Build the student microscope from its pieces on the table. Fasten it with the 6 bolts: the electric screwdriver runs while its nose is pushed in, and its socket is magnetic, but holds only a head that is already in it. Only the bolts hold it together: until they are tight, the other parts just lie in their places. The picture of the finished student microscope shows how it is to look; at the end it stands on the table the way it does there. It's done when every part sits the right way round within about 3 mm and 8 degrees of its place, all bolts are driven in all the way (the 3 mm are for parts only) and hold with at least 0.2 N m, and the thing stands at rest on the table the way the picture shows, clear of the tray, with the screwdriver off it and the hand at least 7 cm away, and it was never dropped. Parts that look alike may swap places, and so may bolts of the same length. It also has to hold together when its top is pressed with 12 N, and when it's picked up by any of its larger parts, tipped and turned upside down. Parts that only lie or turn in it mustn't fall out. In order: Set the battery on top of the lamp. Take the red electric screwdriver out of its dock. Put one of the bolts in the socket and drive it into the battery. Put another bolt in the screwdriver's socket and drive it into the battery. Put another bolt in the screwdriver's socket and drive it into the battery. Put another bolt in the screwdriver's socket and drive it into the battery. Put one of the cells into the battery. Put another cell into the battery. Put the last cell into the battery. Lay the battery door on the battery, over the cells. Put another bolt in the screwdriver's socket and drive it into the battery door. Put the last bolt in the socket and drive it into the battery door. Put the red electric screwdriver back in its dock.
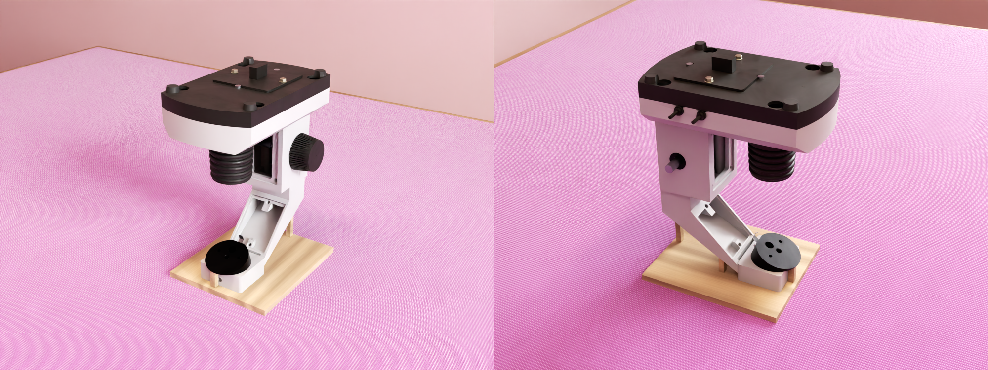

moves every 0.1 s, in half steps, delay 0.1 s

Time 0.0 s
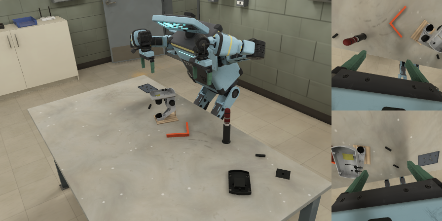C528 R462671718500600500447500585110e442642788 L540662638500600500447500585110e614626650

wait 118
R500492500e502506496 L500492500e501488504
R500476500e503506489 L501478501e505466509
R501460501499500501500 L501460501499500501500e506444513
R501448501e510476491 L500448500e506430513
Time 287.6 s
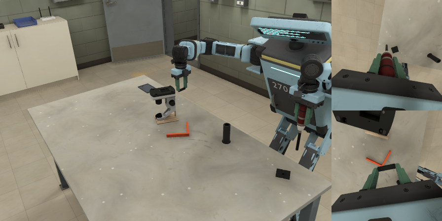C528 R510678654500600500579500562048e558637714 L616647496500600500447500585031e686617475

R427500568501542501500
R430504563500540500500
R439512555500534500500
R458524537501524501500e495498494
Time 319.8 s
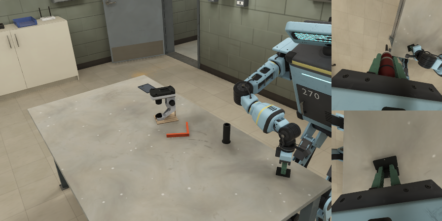C528 R622735530500600500457500410017e586663596 L646647474500600500447500585031e715618453

R478420485500530500500
R474410480500538500500e492452494
R470406478500544500500
R469404477501546499500
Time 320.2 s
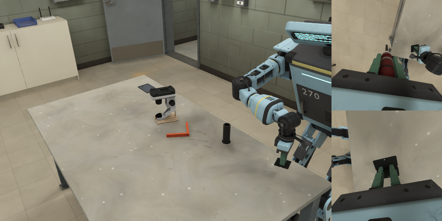C528 R618718527500600499440499420017e584655596 L646647474500600500447500585031e715618453

R469404477501548499500
R469402477500548500500
R470402478500546500500e503442489
R471406480500544500500
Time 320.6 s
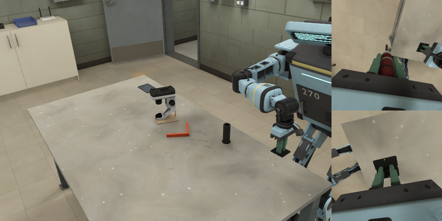C528 R611697522500600499416500446017e584645595 L646647474500600500447500585031e715618453

R473414479501540501500
R480434483500532500500
R488458489500522500500
R495480497500512500500
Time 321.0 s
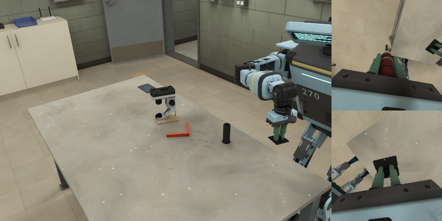C528 R605679518500600500404500473017e586634592 L646647474500600500447500585031e715618453

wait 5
R500500500
hold
B500499500
B500498500
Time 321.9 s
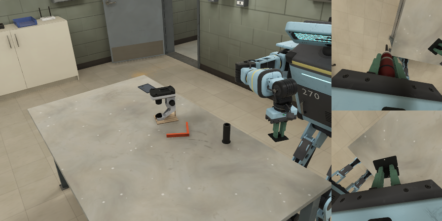C528 R605677517500600500402500478017e586633591 L646647474500600500447500585031e715618453

B500496500
B500494500
B501492500
B501490500
